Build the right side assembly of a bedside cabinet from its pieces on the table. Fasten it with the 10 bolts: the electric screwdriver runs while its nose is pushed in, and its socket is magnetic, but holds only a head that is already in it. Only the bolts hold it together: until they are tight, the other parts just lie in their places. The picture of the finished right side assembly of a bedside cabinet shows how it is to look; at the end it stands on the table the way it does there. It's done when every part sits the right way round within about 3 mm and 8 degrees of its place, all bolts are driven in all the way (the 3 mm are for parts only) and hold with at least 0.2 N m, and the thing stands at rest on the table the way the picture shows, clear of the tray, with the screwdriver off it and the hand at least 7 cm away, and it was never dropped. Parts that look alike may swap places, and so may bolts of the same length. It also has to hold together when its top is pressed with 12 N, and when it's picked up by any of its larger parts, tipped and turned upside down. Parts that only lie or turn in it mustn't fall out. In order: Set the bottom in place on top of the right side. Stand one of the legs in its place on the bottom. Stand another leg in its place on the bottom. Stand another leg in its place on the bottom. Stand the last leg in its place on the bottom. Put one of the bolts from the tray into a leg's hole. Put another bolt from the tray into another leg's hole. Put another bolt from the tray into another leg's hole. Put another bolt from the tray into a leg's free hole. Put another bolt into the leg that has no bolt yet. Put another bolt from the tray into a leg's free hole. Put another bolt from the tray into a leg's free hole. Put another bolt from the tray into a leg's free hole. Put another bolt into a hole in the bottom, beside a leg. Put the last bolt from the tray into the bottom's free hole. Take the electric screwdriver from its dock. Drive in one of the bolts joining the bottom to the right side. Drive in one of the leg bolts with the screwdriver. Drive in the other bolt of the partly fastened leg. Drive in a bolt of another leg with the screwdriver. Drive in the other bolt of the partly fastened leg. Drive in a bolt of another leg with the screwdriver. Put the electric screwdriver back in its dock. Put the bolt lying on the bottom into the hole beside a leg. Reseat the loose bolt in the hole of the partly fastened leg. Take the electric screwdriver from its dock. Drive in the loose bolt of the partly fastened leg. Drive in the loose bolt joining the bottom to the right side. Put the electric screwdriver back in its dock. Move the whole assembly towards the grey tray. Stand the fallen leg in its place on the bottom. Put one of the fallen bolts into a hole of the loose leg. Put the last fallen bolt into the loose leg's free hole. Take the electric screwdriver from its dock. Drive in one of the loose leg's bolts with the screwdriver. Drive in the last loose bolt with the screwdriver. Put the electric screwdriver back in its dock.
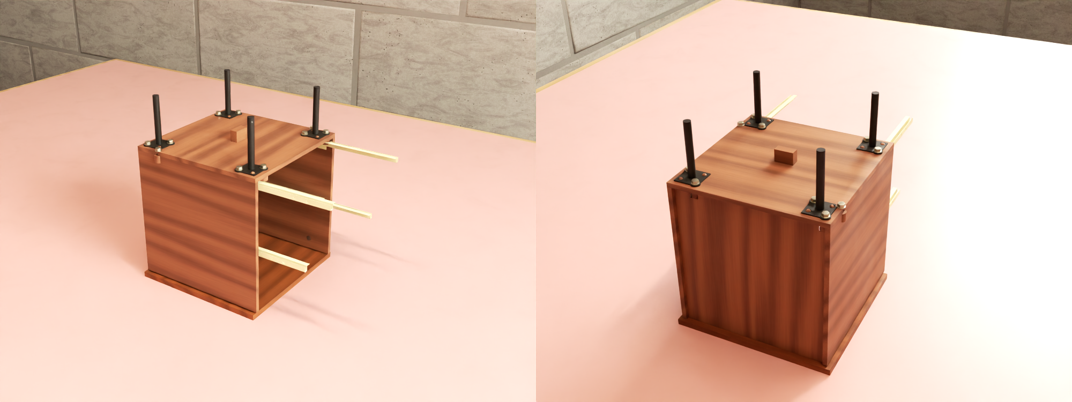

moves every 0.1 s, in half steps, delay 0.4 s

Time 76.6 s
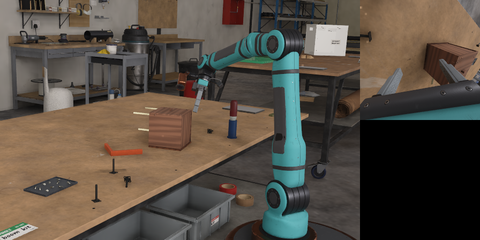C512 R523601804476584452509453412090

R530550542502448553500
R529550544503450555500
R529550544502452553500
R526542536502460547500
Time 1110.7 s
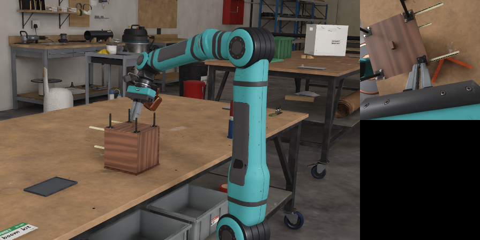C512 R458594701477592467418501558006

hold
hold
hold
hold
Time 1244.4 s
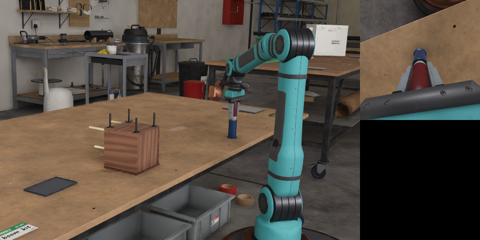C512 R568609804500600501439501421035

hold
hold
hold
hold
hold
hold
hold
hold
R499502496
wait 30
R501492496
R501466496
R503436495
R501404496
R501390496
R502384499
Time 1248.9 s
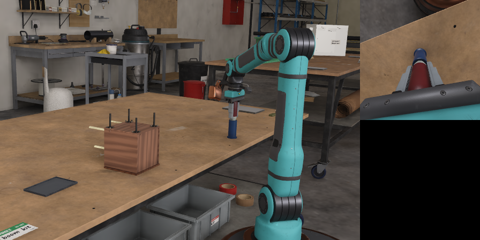C512 R568609804500600501439501421035

R493390489
R468410467500498500500
R439434442500494500500
R419456423500492500500
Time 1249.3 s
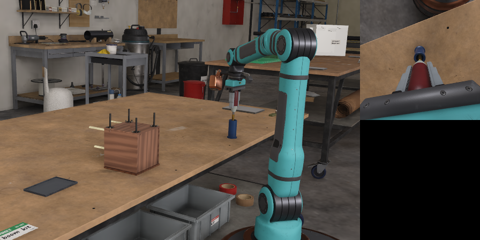C512 R568594803500600501439501421035

R409466415500490500500
R403472410498492501500
R401474409498492501500
R399474411499492502500
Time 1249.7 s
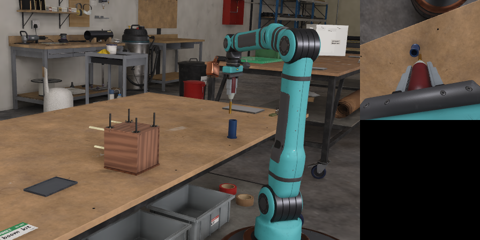C512 R562579798500600501441501420035

R399472411501492502500
R401472411499492502500
R403474408498492501500
R403476408499490502500
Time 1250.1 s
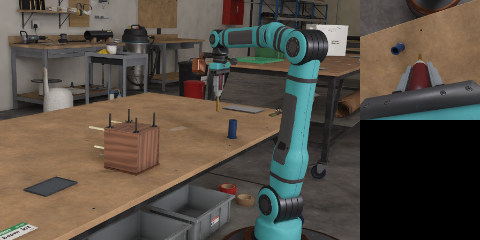C512 R545575783501600501445501417035

R399478409499490502500
R397476410499490502500
R395476410498492501500
R397478410498492501500
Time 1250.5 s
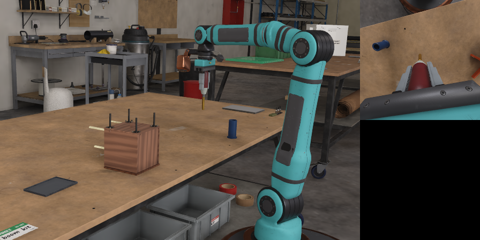C512 R527571768500600501449501414035

R401478409498492501500
R404476408499492502500
R408470407499492502500
R406472407499492502500
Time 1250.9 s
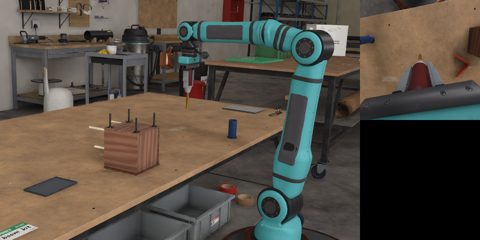C512 R509567753500600501454501411035

R403474408498490501500
R403476410498490501500
R403474410498490501500
R407470409499492502500
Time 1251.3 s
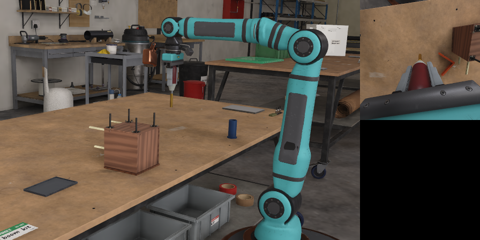C512 R493563737500600501458501409035

R405468410499492502500
R403470410500492500500
R401472411500492500500
R401474411498492501500
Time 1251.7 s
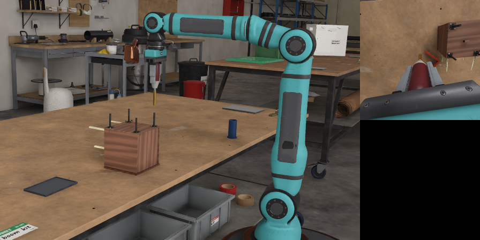C512 R476559722500600501463500407035

R419490423498492501500
R452522445
R486550473
R509556494
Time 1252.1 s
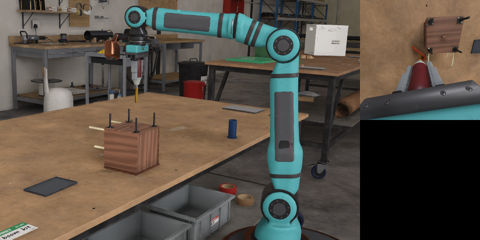C512 R459554707500600501468501405035

R515542502
R509522504
hold
hold
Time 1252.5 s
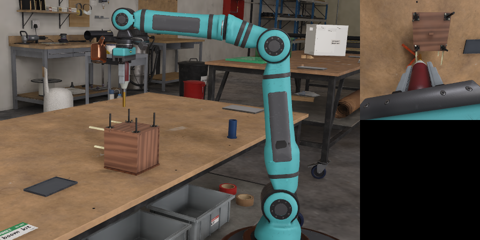C512 R450558698500600500471500404035

hold
hold
hold
hold
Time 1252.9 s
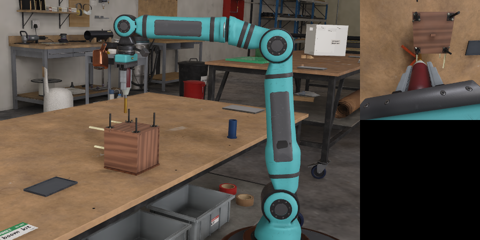C512 R452563698500600500471500404035

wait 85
R504498499
R504502501
R506508500
R507510502
R506512500
R504512501
R502514501
R502514501
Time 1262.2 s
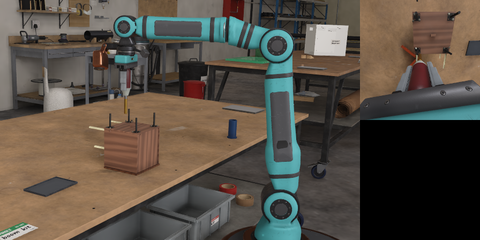C512 R452564698500600500471500404035

R502512501
R502512499
R502512499
R502514499
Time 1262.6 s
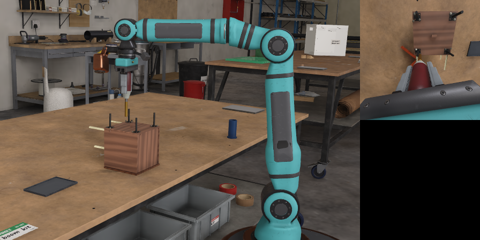C512 R452567698500600500471500404035

R504512501
R504512501
R502514499
R502510499
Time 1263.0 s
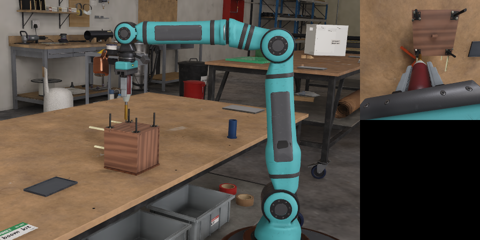C512 R452570698500600500471500404035

hold
hold
R502508499
hold
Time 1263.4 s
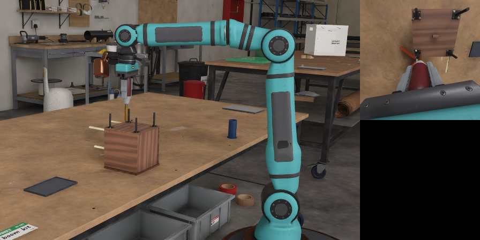C512 R452572698499600500471500404035

R502510499
hold
hold
hold
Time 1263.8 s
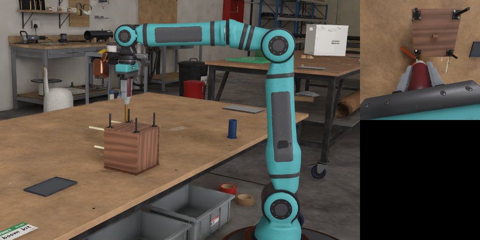C512 R452572698499600500471500404035

hold
hold
hold
R502510499
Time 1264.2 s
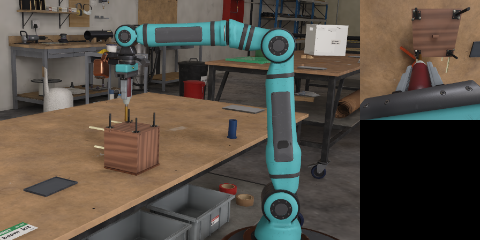C512 R452572698499600500471500404035

hold
hold
hold
hold
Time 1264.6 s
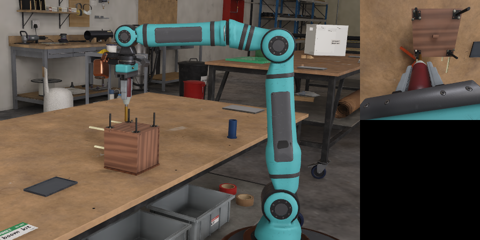C512 R452572698499600500471500404035

hold
hold
hold
hold
